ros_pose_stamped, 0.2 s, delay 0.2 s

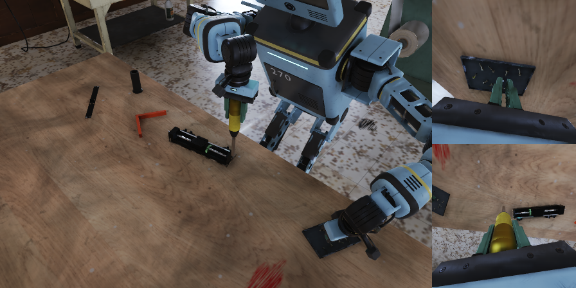R 510 56 289, -1 0 -100, 34 -94 0, 35. L 488 432 32, -15 -25 -96, 87 -49 -1, 9. Base. Camera 1092 535 879, -53 -50 -68, -70 72 1
right_pose: {position: {x: 0.5098, y: 0.0558, z: 0.2886}, orientation: {x: -0.985, y: -0.175, z: 0.003, w: 0.001}}
right_gripper: {position: 0.0351}
left_pose: {position: {x: 0.4883, y: 0.4317, z: 0.0318}, orientation: {x: 0.855, y: 0.498, z: -0.129, w: 0.070}}
left_gripper: {position: 0.0089}
base: {forward: 0.0000, left: 0.0000, turn_left: 0.000}

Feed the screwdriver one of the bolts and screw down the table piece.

right_pose: {position: {x: 0.5095, y: 0.0555, z: 0.2900}, orientation: {x: -0.985, y: -0.175, z: 0.002, w: 0.001}}
right_gripper: {position: 0.0251}
left_pose: {position: {x: 0.4897, y: 0.4332, z: 0.0277}, orientation: {x: 0.855, y: 0.498, z: -0.129, w: 0.071}}
left_gripper: {position: 0.0095}
